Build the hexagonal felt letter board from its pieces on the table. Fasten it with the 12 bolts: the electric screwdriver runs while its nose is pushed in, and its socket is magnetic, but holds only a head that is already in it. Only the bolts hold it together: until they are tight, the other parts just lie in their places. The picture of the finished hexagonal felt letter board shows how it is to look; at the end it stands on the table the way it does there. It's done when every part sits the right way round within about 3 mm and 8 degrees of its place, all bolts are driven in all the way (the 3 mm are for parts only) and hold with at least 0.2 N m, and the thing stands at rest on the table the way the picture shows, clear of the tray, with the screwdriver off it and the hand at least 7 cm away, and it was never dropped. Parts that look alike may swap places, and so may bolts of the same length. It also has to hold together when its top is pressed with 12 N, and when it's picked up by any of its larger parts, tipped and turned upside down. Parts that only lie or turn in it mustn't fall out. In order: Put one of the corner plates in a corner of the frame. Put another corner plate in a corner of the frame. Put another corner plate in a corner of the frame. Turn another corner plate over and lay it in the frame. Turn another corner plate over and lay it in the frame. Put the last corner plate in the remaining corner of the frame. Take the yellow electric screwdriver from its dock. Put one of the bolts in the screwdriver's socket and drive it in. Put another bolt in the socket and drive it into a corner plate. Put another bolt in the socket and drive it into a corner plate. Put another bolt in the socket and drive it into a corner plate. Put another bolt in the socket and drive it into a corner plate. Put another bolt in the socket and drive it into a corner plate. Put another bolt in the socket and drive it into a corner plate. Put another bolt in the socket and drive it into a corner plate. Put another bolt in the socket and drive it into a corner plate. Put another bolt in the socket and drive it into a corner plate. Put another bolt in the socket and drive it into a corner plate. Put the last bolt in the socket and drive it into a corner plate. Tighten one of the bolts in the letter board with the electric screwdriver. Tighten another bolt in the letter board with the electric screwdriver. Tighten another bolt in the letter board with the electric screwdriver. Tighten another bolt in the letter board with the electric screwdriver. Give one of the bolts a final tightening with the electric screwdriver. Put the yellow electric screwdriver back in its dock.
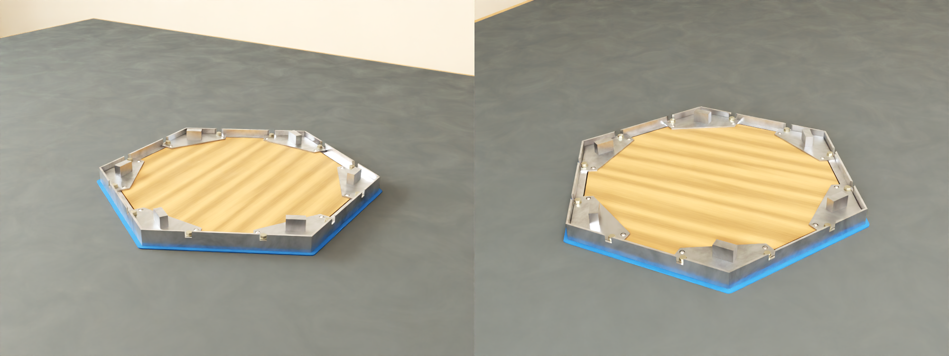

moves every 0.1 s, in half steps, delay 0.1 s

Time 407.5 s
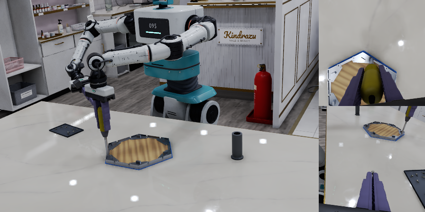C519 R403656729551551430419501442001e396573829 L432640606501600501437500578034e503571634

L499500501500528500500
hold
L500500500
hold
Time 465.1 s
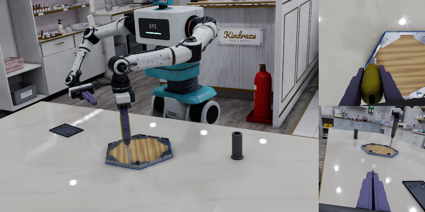C519 R404656728557524421419500442001e394582823 L453640585502600500484500599034e520573626

hold
hold
hold
hold
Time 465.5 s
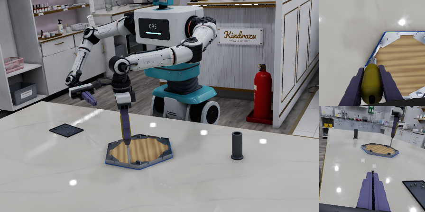C519 R404656728557524421419500442001e394582823 L453640585501600500484500599034e521573626

L500508500
L499520501
L499512501
L500494500
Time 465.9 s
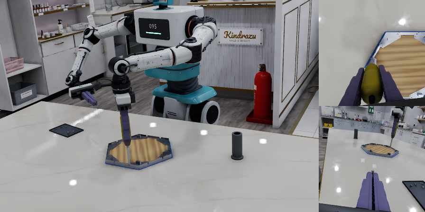C519 R404656728557524421419500442001e394582823 L453641585502600500484500599034e520574626

L501492501
L501498501
hold
hold
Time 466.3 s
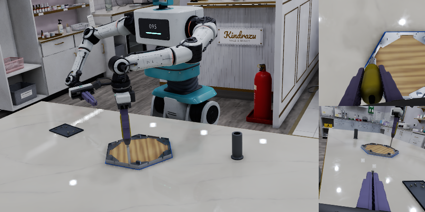C519 R404656728557524421419500442001e394582823 L453640585501600500484500599034e521573626

hold
L500502500
L499514501
L499518501
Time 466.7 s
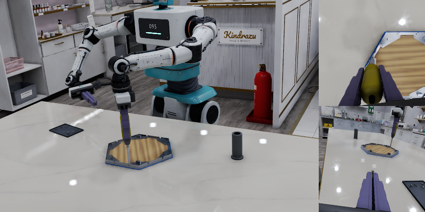C519 R404656728557524421419500442001e394582823 L453640585502600500484500599034e520573626

L500504503
L501492501
L501494501
hold
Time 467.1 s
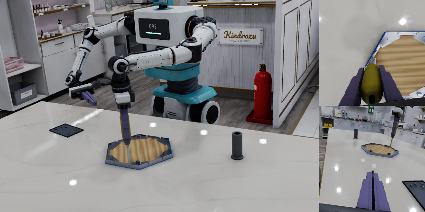C519 R404656728557524421419500442001e394582823 L453640585502600500484501599034e520573626

hold
hold
hold
L499504501
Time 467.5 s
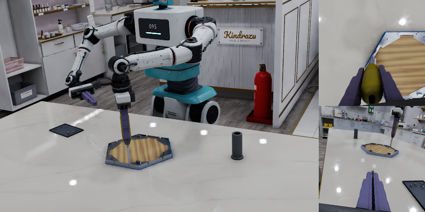C519 R404656728557524421419500442001e394582823 L453640585502600500484501599034e521573626

L499516501
L500518500
L501502499
L501492499
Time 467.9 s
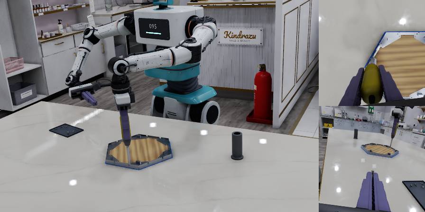C519 R404656728557524421419500442001e394582823 L453641585502600500484501599034e520574626

hold
hold
hold
hold
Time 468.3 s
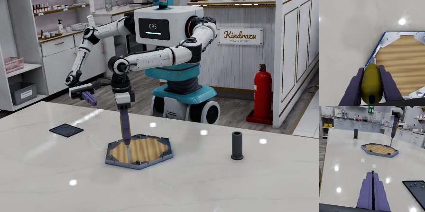C519 R404656728557524421419500442001e394582823 L453640585502600500484500599034e520574626

hold
L501508501
L501518501
L500512500
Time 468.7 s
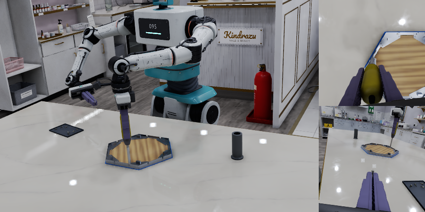C519 R404656728557524421419500442001e394582823 L453641585502600500484500599034e520574626

L500496500
L500494500
hold
hold
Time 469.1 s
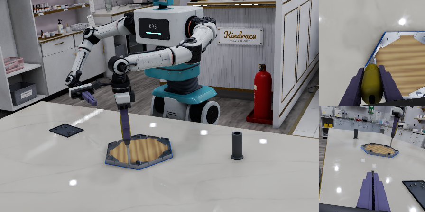C519 R404656728557524421419500442001e394582823 L453640585502600500484500599034e520574626

hold
L500498500
hold
L500510500
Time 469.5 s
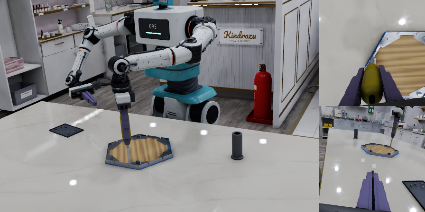C519 R404656728557524421419500442001e394582823 L453640585502600500484500599034e520574626

L501520501
L501512501
L501496499
L501494499
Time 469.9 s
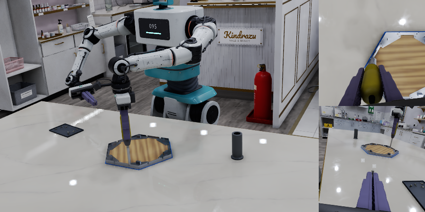C519 R404656728557524421419500442001e394582823 L453641585502600500484500599034e520574626

hold
L501498501
hold
hold
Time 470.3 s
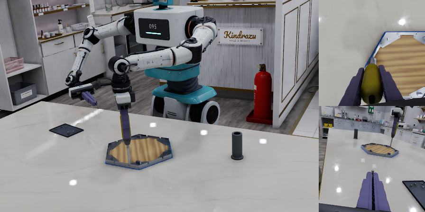C519 R404656728557524421419500442001e394582823 L453640585501600500484500599034e520574626

L500498500500504500500
L500500500500522500500
L500500500500546500500
L499500501500576500500
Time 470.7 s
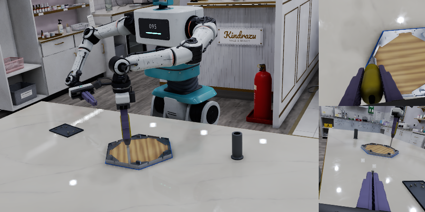C519 R404656728557524421419500442001e394582823 L453640585501600500496500600034e521574626

L499500501500598500500e500492500
L500500503500606500500
L501500501500608500500
L500500500500608500500
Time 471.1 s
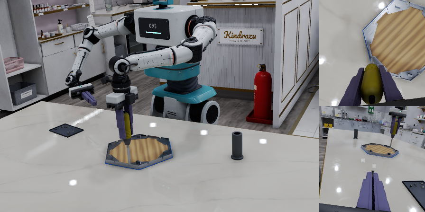C519 R404656728557524421419500442001e394582823 L451640588501600499563500577034e521573626

L500500500501608499500
L500500500500608500500e499494499
L501500501500608500500
L501500501500608500500
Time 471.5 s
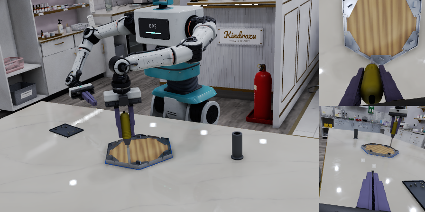C519 R404656728557524421419500442001e394582823 L452640591500600498600500506034e521573626

L500500500500608500500
L500500500500608500500e497494500
L500500500500608500500
L500500500500610500500
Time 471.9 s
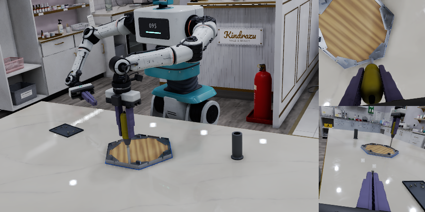C519 R404656728557524421419500442001e394582823 L454640593499600498573500431034e521572626

L499500499500610500500
L499500499500608500500
L500500500500608500500e499494499
L500500500500608500500
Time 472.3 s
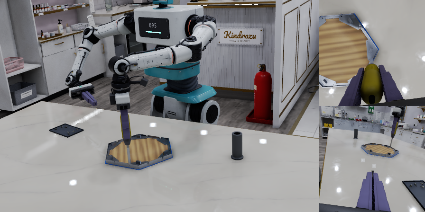C519 R404656728557524421419500442001e394582822 L457640592499600499499499400034e520572626

L500500500500608500500
L500500500500608500500
L500500500500608500500
L500502500500608500500e499494499
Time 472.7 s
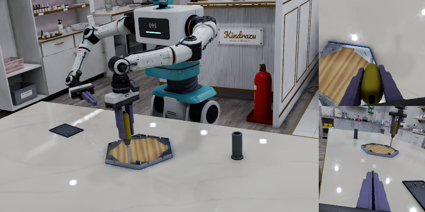C519 R404656728557524421419500442001e394582823 L459640589499600500426500433034e520572626

L500502500500608500500
L500500500500608500500
L500500500501608499500
L500500500501608499500
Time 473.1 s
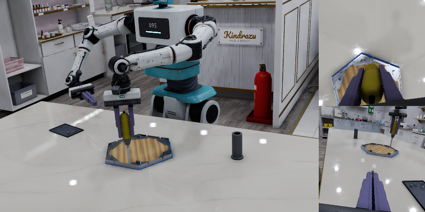C519 R404656728557524421419500442001e394582822 L458640586500600501400500508034e521571626

L499500501500604500500e499496499
L499500501500586500500
L500500500500562500500
L500500500501534501500
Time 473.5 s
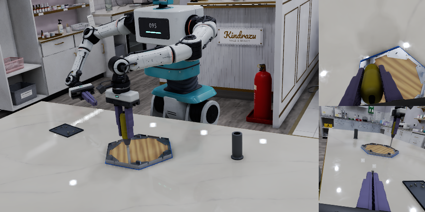C519 R404656728557524421419500442001e394582822 L456640585501600500429500571034e520571626

hold
hold
hold
hold
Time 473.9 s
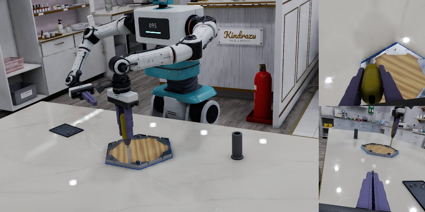C519 R404656728557524421419500442001e394582822 L455640585501600501436500577034e521571626

L499504501
L499514501
L499518501500500500500
L499504501
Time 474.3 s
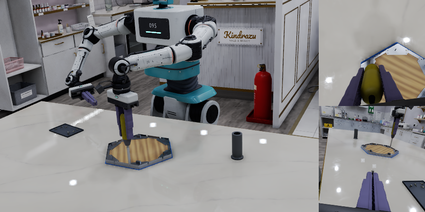C519 R404656728557524421419500442001e394582822 L455641585501600500436500577034e520571626

L500494500
L500496500
hold
hold
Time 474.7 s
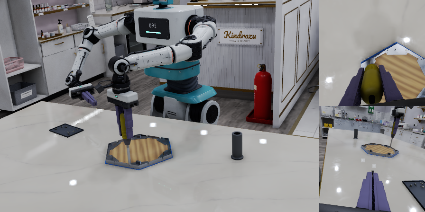C519 R404656728557524421419500442001e394582822 L455640585501600500436500577034e520571626

hold
hold
L500500500501488501500
L500500500501466501500
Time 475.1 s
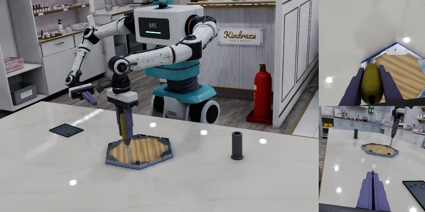C519 R404656728557524421419500442001e394582822 L455640585501600500435500576034e520571626

L500500500500438500500
L500500500500412500500e497496500
L501500499500398500500
L501502499501392501500
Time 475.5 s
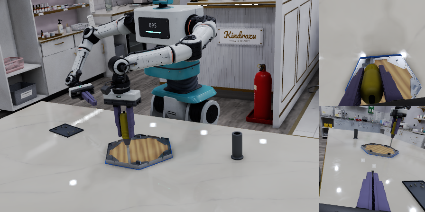C519 R404656728557524421419500442001e394582822 L457640585500600501406500533034e520571626

L501502499500392500500
L501502501500392500500e501498499
L501502501500392500500
L501502501500392500500
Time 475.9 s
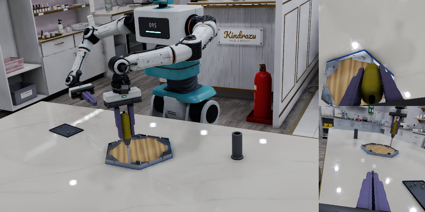C519 R404656728557524421419500442001e394582822 L459640588499600500411499454034e520571626

L500502500500392500500
L500502500500392500500e500500500
L500502500500392500500
L501502501501392501500
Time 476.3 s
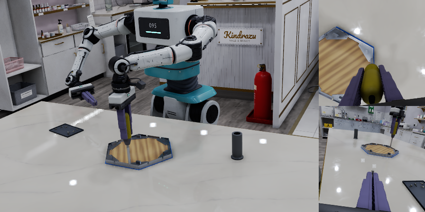C519 R404656728557524421419500442001e394582822 L458640591499600499473499404034e520572626

L501502501501392501500
L500502500500392500500e500498500
L500502500501392499500
L500502500500390500500
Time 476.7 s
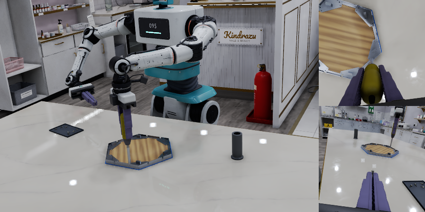C519 R404656728557524421419500442001e394582823 L455640593499600499552499415034e521572626

L501502501500390500500
L500502500500392500500e501500499
Re501502501 L500502500500392500500
L500500500500392500500
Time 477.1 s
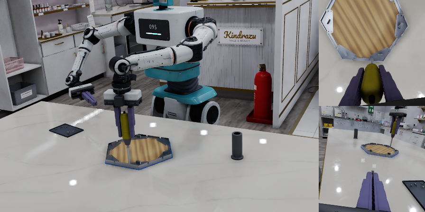C519 R404656728556524421419500442001e394583823 L452641592500600498598500481034e521573625

L500502500500392500500
L500502500500392500500
L500500500500392500500
L500500500500392500500
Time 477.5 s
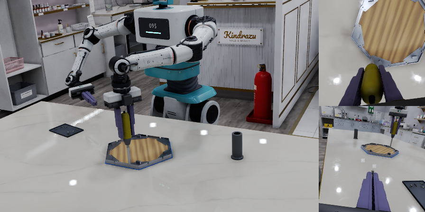C519 R404656728557524421419500442001e394582823 L451640589501600498581500559034e521572626

L500500500500392500500
L500500500500392500500
L500500500500404500500
L500500500501426499500
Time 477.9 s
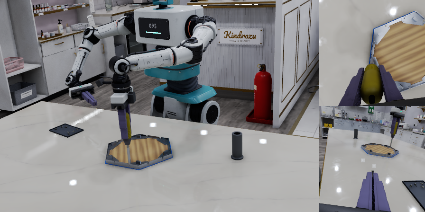C519 R404656728557524421419500442001e394582823 L452640586501600499514501599034e521574626

L500500500501452499500
L501500501500480500500
Le503494497
hold
